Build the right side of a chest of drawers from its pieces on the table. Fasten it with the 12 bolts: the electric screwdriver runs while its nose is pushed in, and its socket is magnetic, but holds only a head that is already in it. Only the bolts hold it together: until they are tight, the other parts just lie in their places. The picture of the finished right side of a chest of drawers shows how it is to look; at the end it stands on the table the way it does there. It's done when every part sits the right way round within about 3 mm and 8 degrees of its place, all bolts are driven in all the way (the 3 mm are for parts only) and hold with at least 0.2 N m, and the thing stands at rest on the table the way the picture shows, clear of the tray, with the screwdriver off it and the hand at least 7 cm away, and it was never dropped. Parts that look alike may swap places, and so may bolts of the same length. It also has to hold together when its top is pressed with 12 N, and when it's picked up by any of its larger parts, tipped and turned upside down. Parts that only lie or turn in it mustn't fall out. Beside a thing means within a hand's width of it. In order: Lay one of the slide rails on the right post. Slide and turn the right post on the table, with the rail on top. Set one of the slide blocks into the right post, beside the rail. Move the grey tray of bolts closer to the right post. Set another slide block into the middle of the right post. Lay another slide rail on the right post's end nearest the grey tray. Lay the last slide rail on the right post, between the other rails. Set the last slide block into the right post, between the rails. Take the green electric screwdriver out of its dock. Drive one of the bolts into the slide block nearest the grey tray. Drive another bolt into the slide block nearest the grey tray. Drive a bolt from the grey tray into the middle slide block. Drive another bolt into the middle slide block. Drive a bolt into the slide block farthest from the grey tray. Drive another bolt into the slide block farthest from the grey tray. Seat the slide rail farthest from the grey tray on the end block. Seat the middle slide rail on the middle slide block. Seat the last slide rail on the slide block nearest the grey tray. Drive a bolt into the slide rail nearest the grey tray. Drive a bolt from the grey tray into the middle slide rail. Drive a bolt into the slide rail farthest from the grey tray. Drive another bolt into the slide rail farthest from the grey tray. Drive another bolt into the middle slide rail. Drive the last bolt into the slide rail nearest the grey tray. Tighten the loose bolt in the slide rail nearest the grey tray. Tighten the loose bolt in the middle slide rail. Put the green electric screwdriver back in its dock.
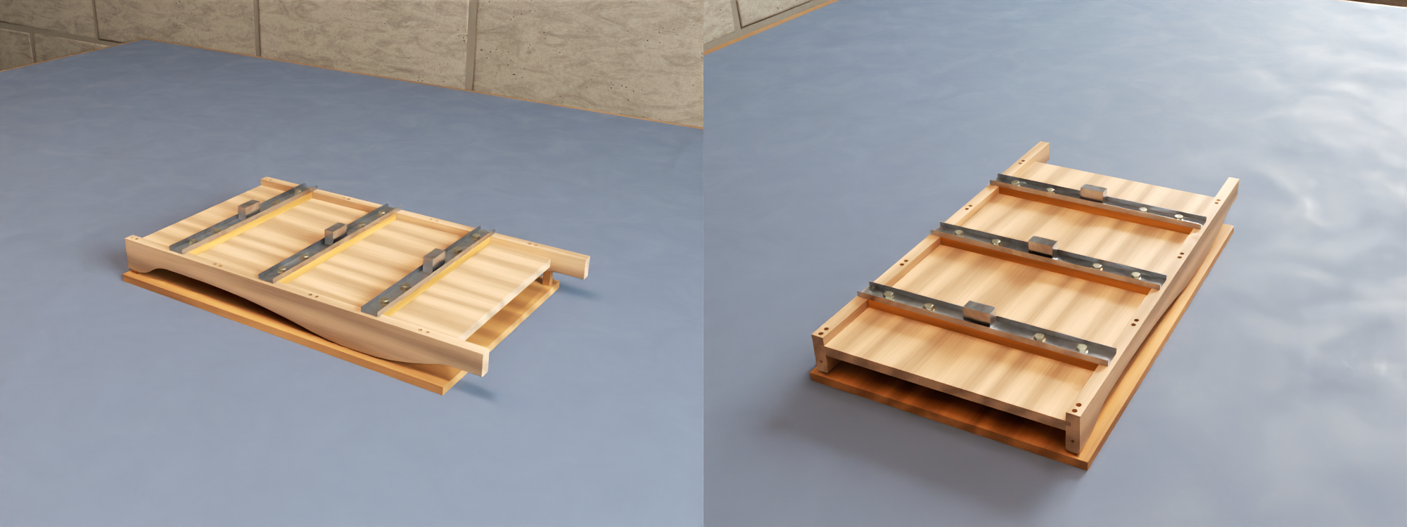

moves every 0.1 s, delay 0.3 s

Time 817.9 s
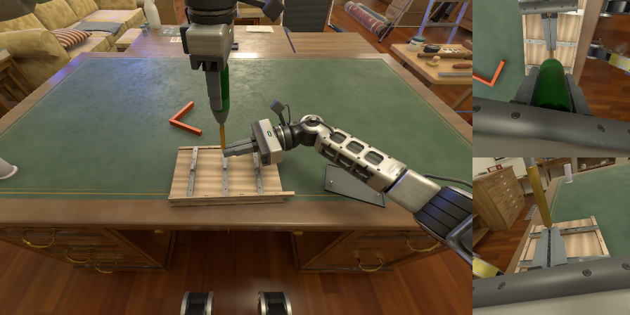C551 R493592329403517481481501598001e590577282 L493556330500600499493499400037e428512302 E500550

L501500500500481500500
L500501501500481500500
L499500500500481500500
R500498500 L498500499500481501500
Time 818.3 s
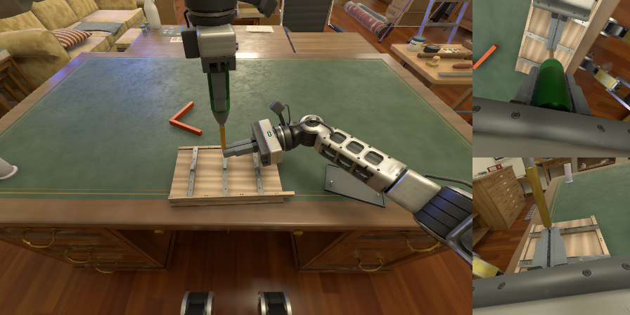C551 R493592329403517481481501598001e590577282 L493556330500600499523499403037e427511301 E500550

R500498500500500501500 L499500498500481501500
L501501498500481500500
L501501499500481500500
L501500500499481500500
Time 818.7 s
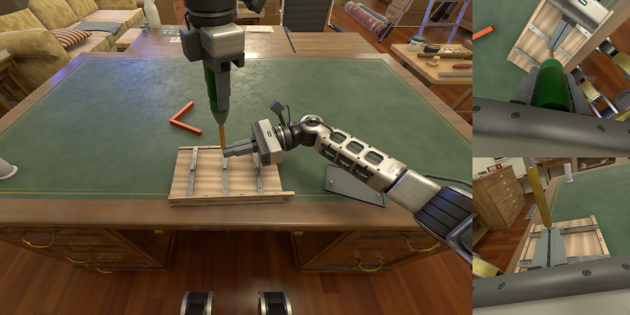C551 R493592329403517481481501598001e590577282 L493556330500600499550499413037e427510301 E500550

L501500500499481500500e501495499
L500500500500481500500
L500500499500481500500
L500501499500481500500
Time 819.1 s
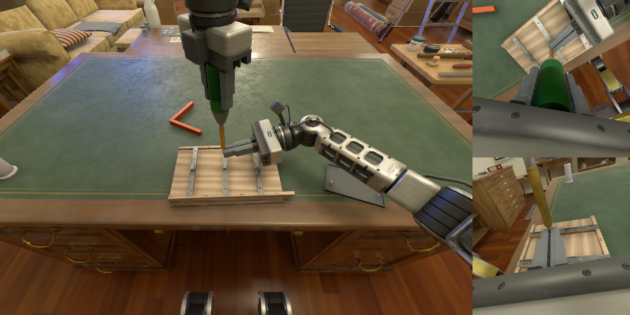C551 R493592329403517481481501598001e590577282 L493556330500600499573499432037e427509301 E500550

L501501499500481500500
L501500500500481500500
L501500500500487500500
L500502500500494499500
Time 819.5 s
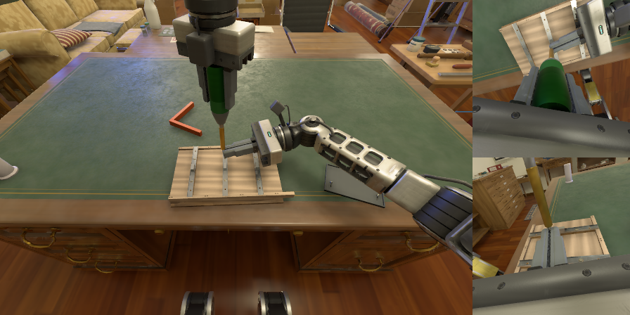C551 R493592329403517481481501598001e590577282 L493556329500600500591500459037e427507300 E500550

hold
hold
hold
hold
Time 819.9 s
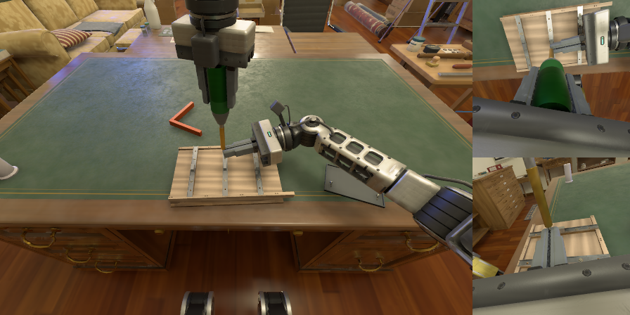C551 R493592329403517482481501598001e590577282 L493557329500600500596500471037e428507300 E500550

hold
hold
L500501500500501500500
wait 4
L500498500
L499495500
L498492497
L498491493
L498492492500500500500
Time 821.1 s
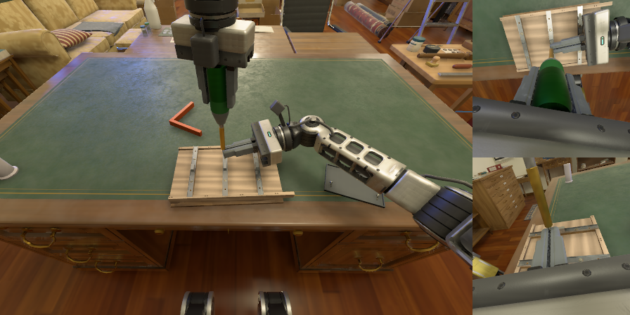C551 R493592329403517482481501598001e590577282 L493556329500600499596500470037e428507300 E500550

L498494493
hold
L500498499
hold
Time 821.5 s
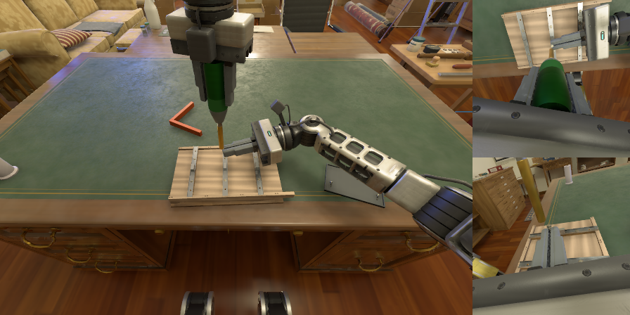C551 R493592329403516482481501598001e590577282 L492554327500600499595500470037e426506299 E500550

hold
hold
hold
hold
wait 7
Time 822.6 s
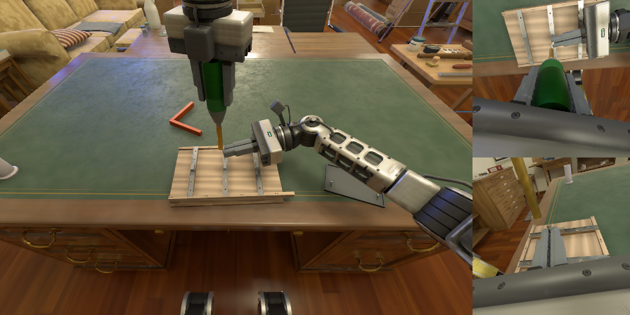C551 R493592329403516482481501598001e590577282 L492553326500600499595500470037e426505299 E500550

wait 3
L500499501
L500500503
L501502504
L502503506
L503503505
L502501504
L502501502
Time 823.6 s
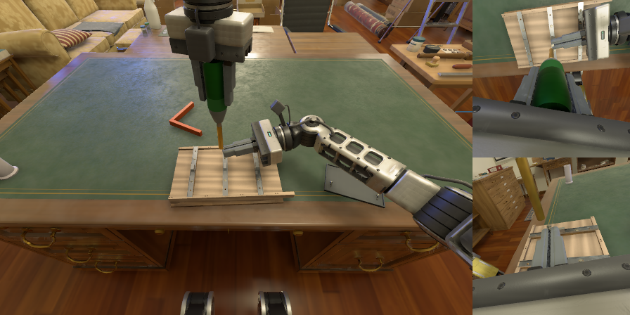C551 R493592329403516482481501598001e590577282 L492554328500600499595500470037e426506299 E500550

L501501501
L500502501500506500500
L499501501500514500500
L499500500500519500500
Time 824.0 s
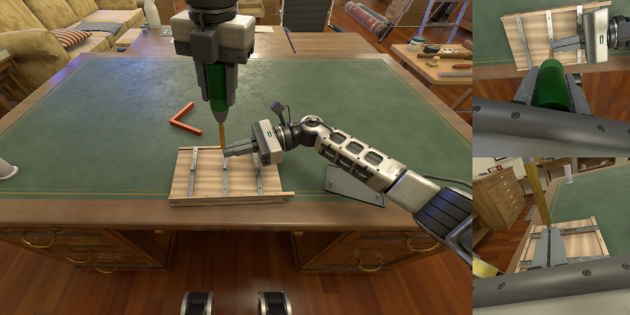C551 R493592329403516482481501598001e590577282 L493555329500600499595499470037e428506300 E500550

L499500500500520500500
L500500500500519500500
L500500500500519500500
L501500500500519500500
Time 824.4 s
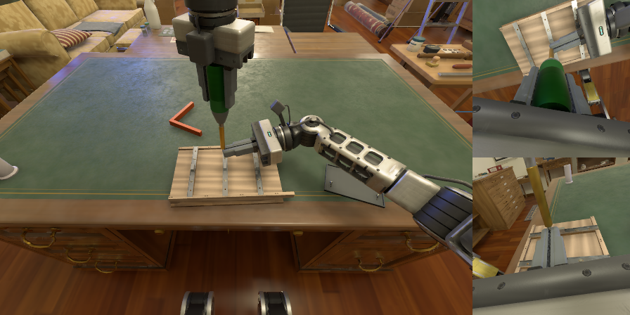C551 R493592329403516482481501598001e590577282 L493556329500600499587499450037e428508300 E500550

L501500501500519500500
L500500501500519500500
L499500500500519499500
L499500500500519499500
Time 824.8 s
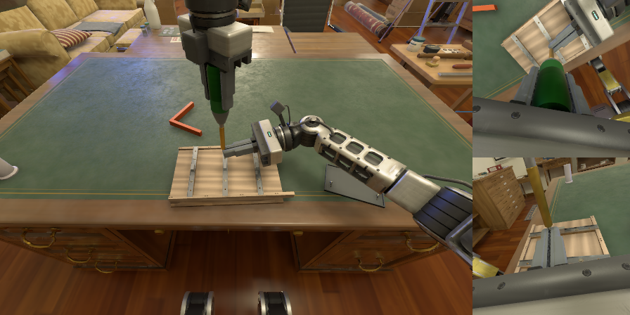C551 R493592329403516482481501598001e590577282 L493556330500600499569499428037e428509301 E500550

L500500499500519500500
L501500499500519500500
L501500500500520500500
L500499501500520499500e500500500
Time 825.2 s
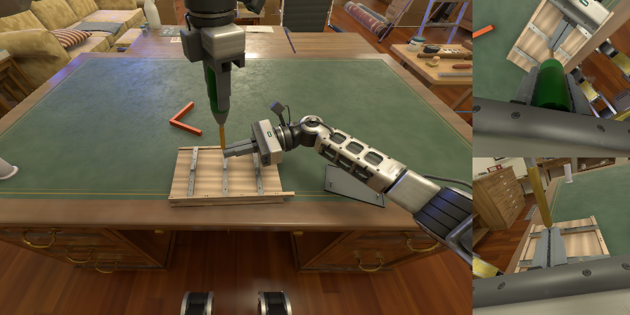C551 R493592329403517482481501598001e590577282 L493556330500600499545499411037e427511301 E500550

L500498500500519499500
L500498500500519499500
L500499499500519500500
L501499500500519499500
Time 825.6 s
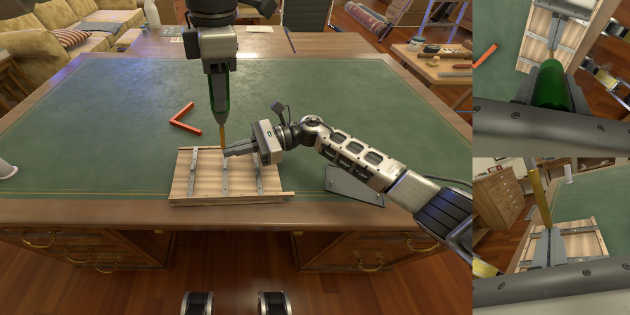C551 R493592329403516482482501598001e590577282 L493556330500600499517499401037e428511301 E500550

L501499500499518499500
L500499500499512499500
L500500500500505500500
hold
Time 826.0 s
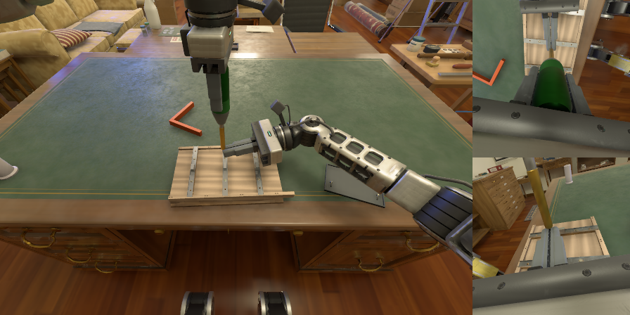C551 R493592329403516482481501598001e590577282 L493556330500600499488499401037e427512302 E500550

hold
hold
hold
hold
hold
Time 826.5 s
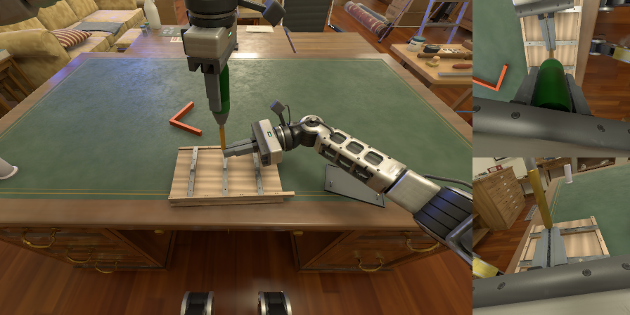C551 R493592329403516482481501598001e590577282 L493557330500600499481499402037e428513302 E500550

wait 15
R500500500500500500514
hold
hold
hold
hold
hold
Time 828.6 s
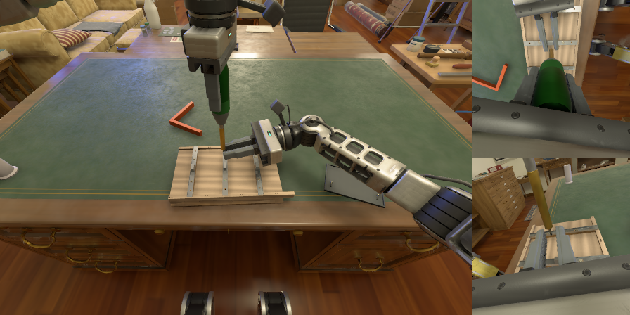C551 R493592329403516482481501598015e590577282 L493557330500600499481499402037e428513302 E500550

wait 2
R503500500 L499499500
R507499500
R512498501500501499500
R516497502498502498500 L501498500
R519498503496504497500 L501499501
R521500502495507495500 L500500503
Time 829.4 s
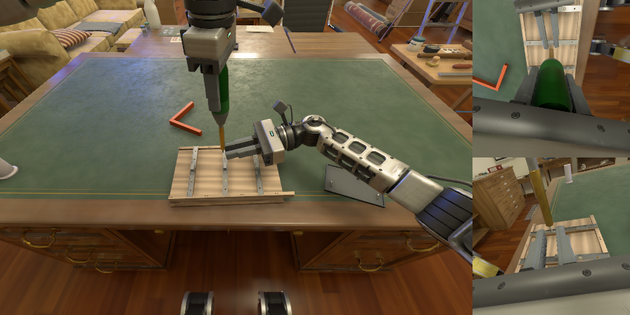C551 R495592329403516482482501598015e590577282 L493557330500600499481499402037e427513302 E500550

R520503500493510493503 L500504508
R518504500491512492500 L501509513
R518504500491512491497 L500514518
R518503500491513490500 L498518523
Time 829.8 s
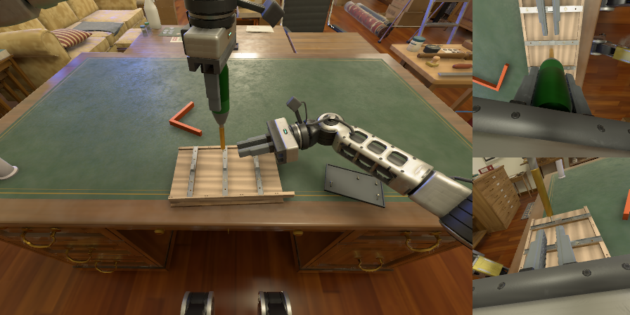C551 R503591331403522489490508599015e597574279 L493557331500600499481499402037e428513302 E500550

R518504499491513490500e522478492 L498519524
R518505499490513491500 L500517521
R518505499490513491500 L501512516
R519504498491513491500 L501508511
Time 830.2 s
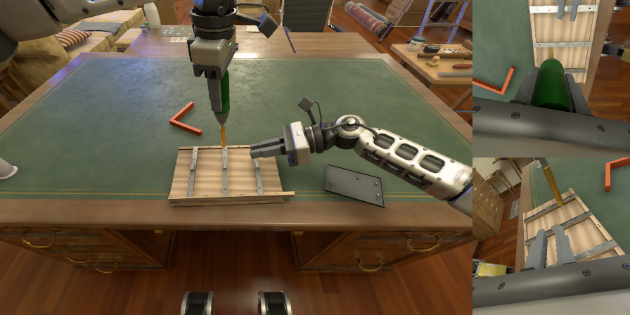C551 R511593331406535503511521597014e608568274 L492564340500600498481498402037e430516303 E500550

R519504498491513490503 L500504507
R518504497490513490500
R518503497490513491495
R519504498490513491500
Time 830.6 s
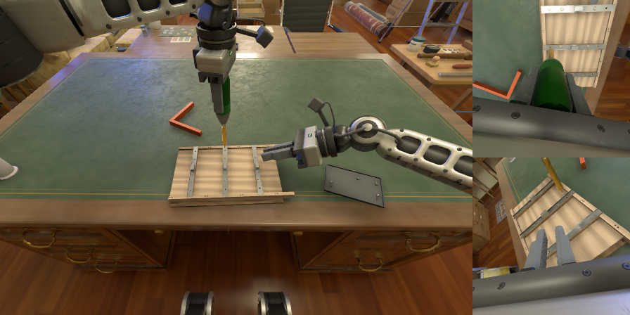C551 R519595330414549516534531589014e616559271 L492570346500600499481499402037e434520305 E500550

R519505498490512490500
R519504498490513490500
R520504498490513491500
R520504497490513491500
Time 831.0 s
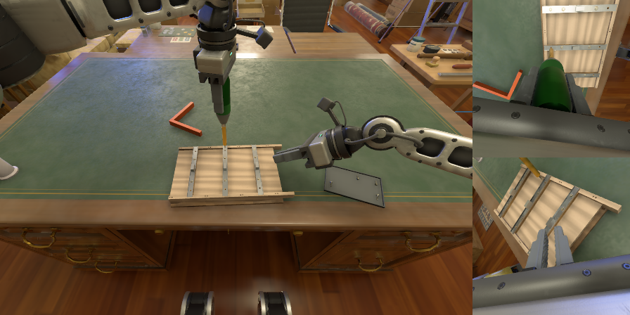C551 R527597329426563523555537575011e620551269 L492570347500600499481499402037e434520305 E500550

R520503497490513490503
R519503496490513490500
R519504495490513490495
R520505495490513490500
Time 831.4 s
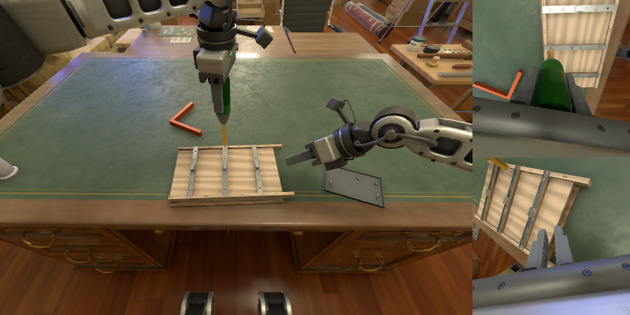C551 R536599328441576526573537557012e622547267 L492570347500600499481499402037e434520305 E500550

R520504495491513491500
R520502494491513491500
R520502494490513490500
R520502495490513490500
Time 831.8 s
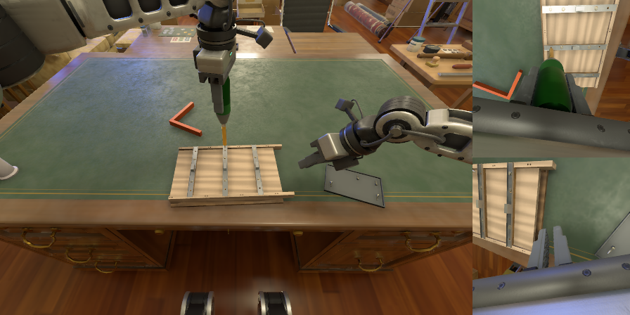C551 R545601327458588524588532536009e623544268 L492570347500600499481499402037e434520305 E500550

R519502495490513490500
R519502494490513490500
R520502495491512491500
R519503495491512491500
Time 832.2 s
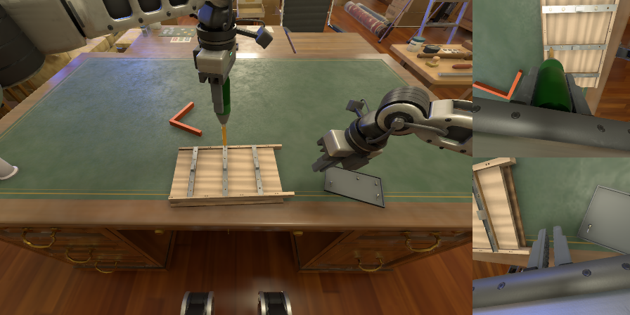C551 R554602324478596516597520510009e622543269 L492570347500600499481499402037e434520305 E500550

R518506495491512491500
R515510495492510492500
R512513496494507494500e497500505
R508516498497504497500
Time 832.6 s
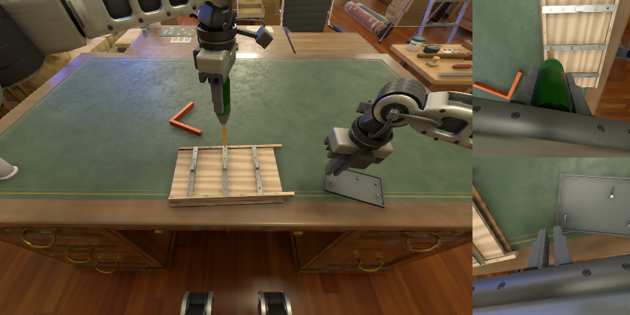C551 R562603322492599507599509492009e621542271 L492570347500600499481499402037e434520305 E500550

R504516500499502498500
R501514499499501499500
R500508499
R500504499
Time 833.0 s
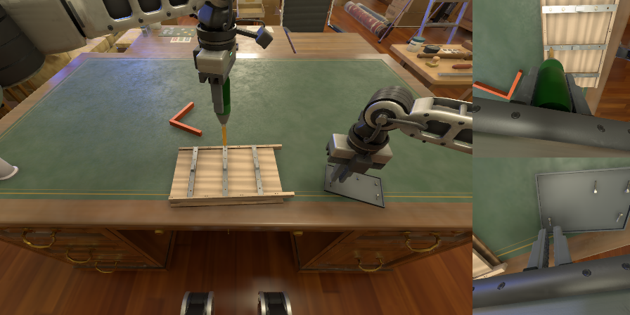C551 R567609321500600500598500482009e620543273 L492570347500600499481499402037e434520305 E500550

R500501500
hold
hold
hold
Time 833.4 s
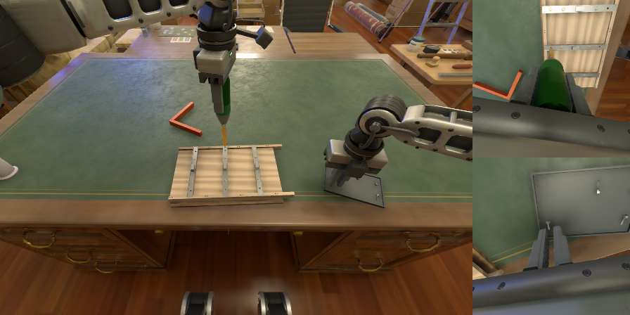C551 R567612321500600499598500482009e619544274 L492570347500600499481499402037e434520305 E500550

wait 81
L499499501
hold
L500499501499500499500
hold
hold
hold
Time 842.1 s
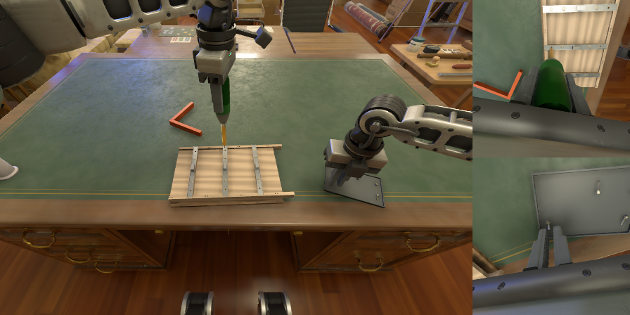C551 R567612321500600499598500482009e619544274 L492570347500600499481499402037e434520305 E500550

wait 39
R499503499500502500500 L500500500
R499506499500504500500 L500502499
R500508499500505500500 L500504499
R500508500500504500500 L500505499
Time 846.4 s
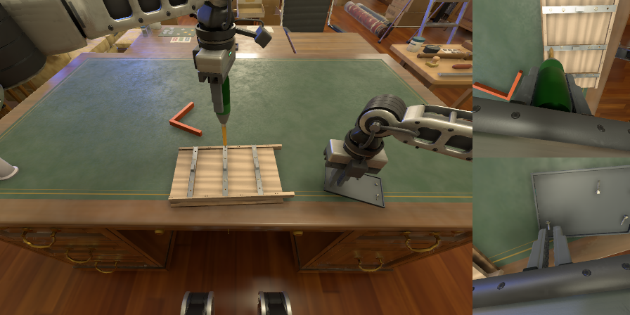C551 R567612321500600499598500482009e619544274 L492570347501600498481498402037e434521305 E500550

R500507500 L499504500
R500505501501501500500 L499502500
R500503501 L500500500
R500502500500500500500 L501500500
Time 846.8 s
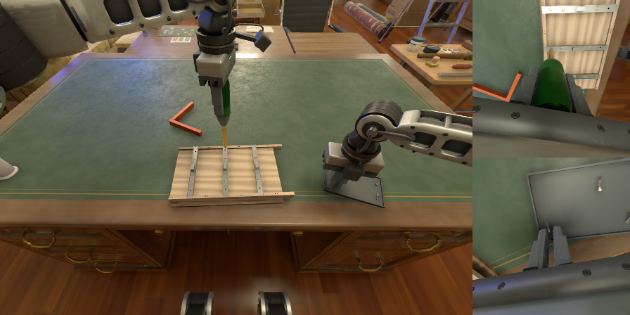C551 R566616321500600499597500476009e619546274 L492573347501600498481498402037e434522305 E500550

hold
R500500500500500500491 L500500500
hold
L499499499
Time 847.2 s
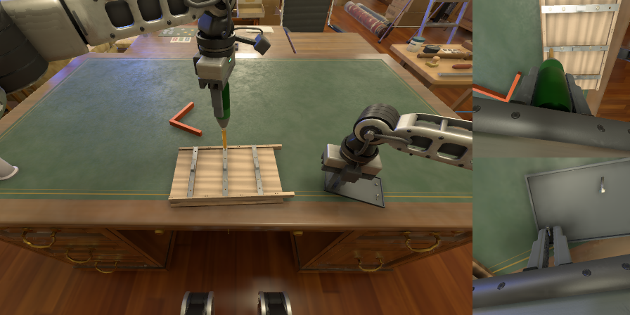C551 R566617321500600500597500475009e619546274 L492573347501600498481498402037e434522305 E500550

L500499499
L501500499
L501500500
L500500501
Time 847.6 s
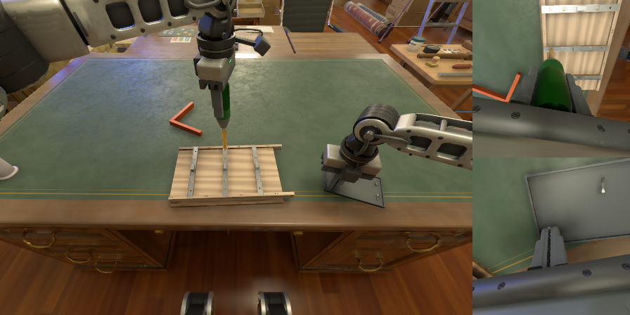C551 R566617321500600500597500475001e619546274 L492574347501600498481498402037e434522305 E500550

L499499500
L499499499
R500497499 L500499498
R501493499 L501499498
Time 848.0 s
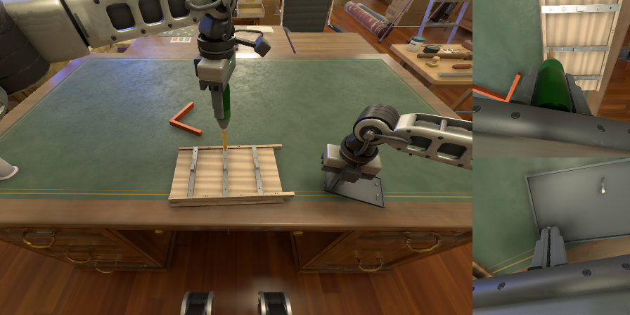C551 R566617321500600500597500475001e619546274 L492574347501600498481498402037e434522305 E500550

R501488500 L501500499
R500485500 L501501500
R499487500
R500491500
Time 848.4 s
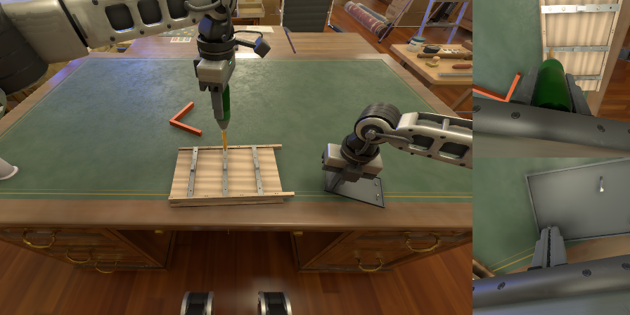C551 R567616321500600500597500475001e619546273 L492574347501600499481499402037e433522305 E500550

hold
R500499500
hold
hold
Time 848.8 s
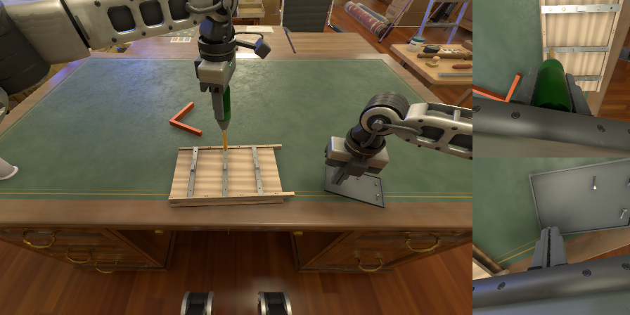C551 R566610321500600500597500475001e620544273 L492575347500600498481499402037e434523305 E500550

hold
hold
hold
hold
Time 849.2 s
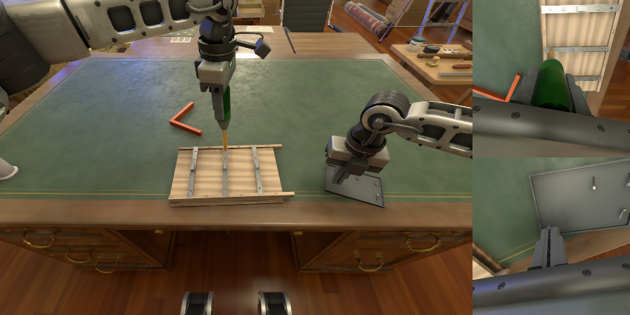C551 R566610321500600500597500475001e620544273 L492575347500600498481499402037e434523305 E500550

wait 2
R500499500
R500496500 L500499500
R500491500 L500500501
R498487500501498501500 L500501501
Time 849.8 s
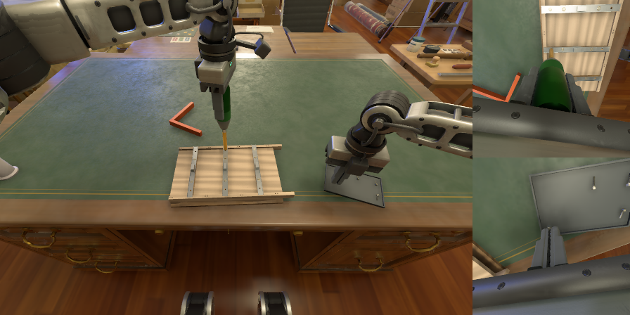C551 R566610321500600500597500475001e620544273 L492575347500600498481499402037e434523305 E500550

R495484500502496502500
R491484501503493503500 L499500500
R488488502504489503500
R485494503506487504500
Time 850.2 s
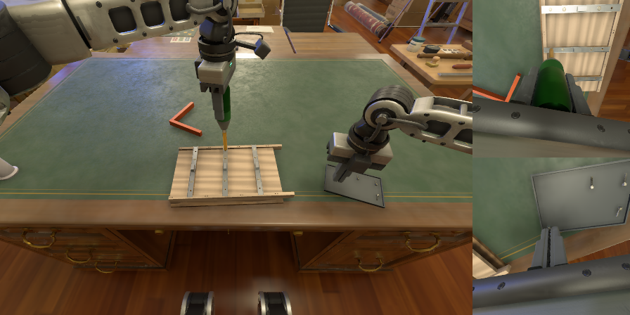C551 R566607321499600501597501476001e620543273 L492575347501600498481498402037e434523305 E500550

R482498504507485506500 L500500499
R481500504507485506500 L500500500
R481500505507485506500 L500500501
R481499506507484506500
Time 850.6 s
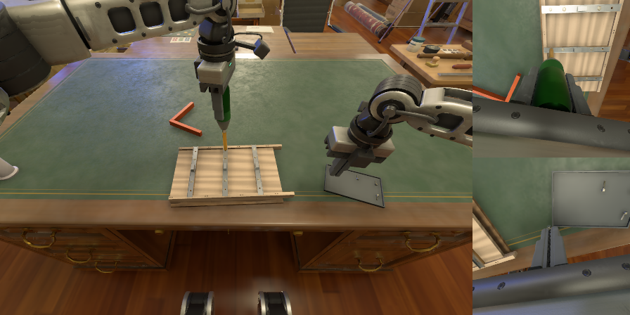C551 R561602322494600507599506491001e620542273 L492575347501600498481498402037e434523305 E500550

R481499505507484506500 L499500500
R481500504507485506500e499500501 L500501499
R480500503507485506500 L500501498
R481500503507484506500 L501501499
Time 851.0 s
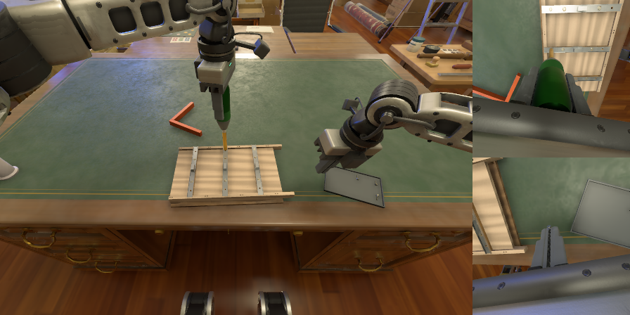C551 R553601324483597514598515516001e620543273 L492575347501600498481498402037e434523305 E500550

R481499503507484506500 L501502501
R482498504507485506500 L500502502
R482499504507485505500 L498502501
R482500503507485506500 L498502500
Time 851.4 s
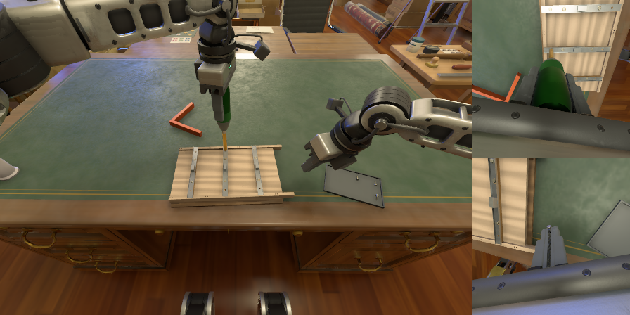C550 R544602325470594518589520540001e619544274 L492576347501600499481499402037e434523305 E500550

R481499502507485506500 L498502498
R482499502507484506500 L500502499
R482499502507484506500
R482499503507485506500 L501502501
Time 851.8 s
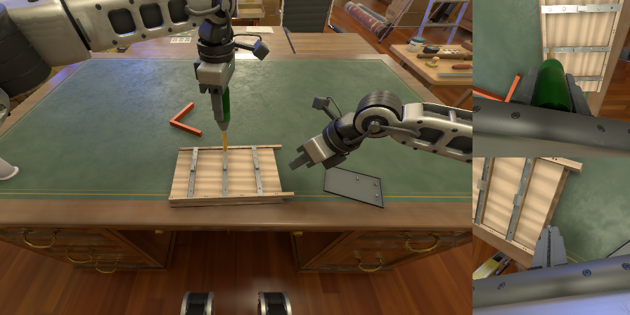C550 R536601327458589520575522562001e618546274 L492576347501600498480498402037e433524305 E500550

R482499504507485506500 L500503501
R482499504507485506500 L500504501
R482499503507484505500 L501505500
R483499503507484505500 L501505500
